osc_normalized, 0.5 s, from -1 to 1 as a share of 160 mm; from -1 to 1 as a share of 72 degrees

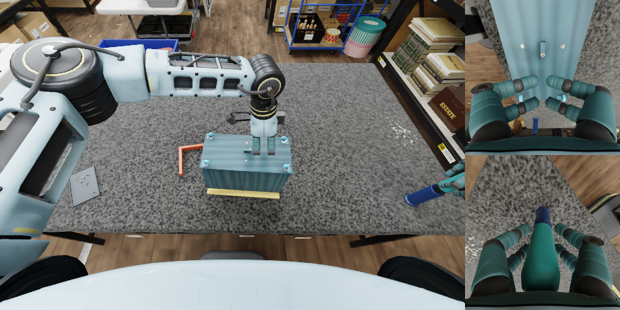R 344 -664 919, 0 -1 -100, -70 71 -1, 36, tips 19 -26 131, 19 26 131, -19 26 131, -19 -27 131. L 435 -93 991, -1 -14 -99, 100 -7 0, 8, tips 19 12 110, 19 -12 110, -19 -12 109, -19 12 109. Base. Head 0 58. Camera 122 -3 1436, 53 0 -85, 0 -100 0

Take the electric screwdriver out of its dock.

[-0.001, -0.001, -0.037, 0.000, 0.000, 0.000, 0.36, 0.000, 0.000, 0.000, 0.000, 0.000, 0.000, 0.000, 0.000, 0.000, 0.000, 0.000, 0.000, 0.000, 0.000, 0.000, 0.000, 0.000, 0.000, 0.86, 0.000, 0.000, 0.000, 0.000, 0.000, 0.000, 0.000, 0.000, 0.000, 0.000, 0.000, 0.000, 0.000, 0.000, 0.000, 0.000, 0.000]
